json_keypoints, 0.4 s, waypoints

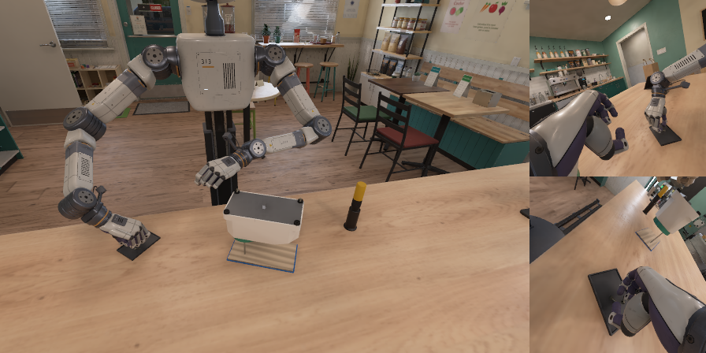R 499 -353 10, 0 -1 -100, 10 99 -1, 6, tips 17 32 106, 18 62 108, 6 44 74, -10 40 66, -21 39 59. L 476 -118 195, 14 -69 -71, -65 48 -59, 12, tips 18 -28 107, 17 -66 108, 6 -44 74, -10 -40 66, -21 -39 60. Base. Camera 1192 -97 687, -81 22 -55, 25 97 2
{"right": {"points": [499.0, -352.1, 130.4, 497.4, -365.6, 10.5, 500.1, -340.0, 10.4], "thumb": [17.4, 32.1, 106.3], "index": [18.2, 61.7, 107.6], "middle": [6.1, 43.8, 74.3], "ring": [-9.9, 40.2, 65.7], "little": [-21.2, 39.0, 59.2]}, "left": {"points": [458.9, -34.8, 279.8, 465.2, -109.9, 185.0, 486.0, -125.4, 204.1], "thumb": [17.7, -27.7, 106.6], "index": [17.3, -66.2, 108.2], "middle": [6.4, -43.6, 74.0], "ring": [-10.2, -40.3, 65.7], "little": [-21.0, -39.3, 60.0]}, "base": [0.0, 0.0, 0.000]}

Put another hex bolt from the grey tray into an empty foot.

{"right": {"points": [499.9, -350.5, 114.4, 499.3, -364.1, -5.5, 502.0, -338.9, -5.7], "thumb": [17.4, 32.2, 106.5], "index": [18.2, 61.6, 107.6], "middle": [6.1, 43.9, 74.5], "ring": [-9.9, 40.3, 65.4], "little": [-21.0, 39.1, 60.0]}, "left": {"points": [459.0, -34.5, 279.9, 465.2, -109.6, 185.1, 486.1, -125.1, 204.3], "thumb": [17.6, -27.6, 106.5], "index": [17.1, -66.2, 108.1], "middle": [6.3, -43.3, 73.3], "ring": [-10.2, -40.2, 65.4], "little": [-20.5, -38.6, 59.4]}}
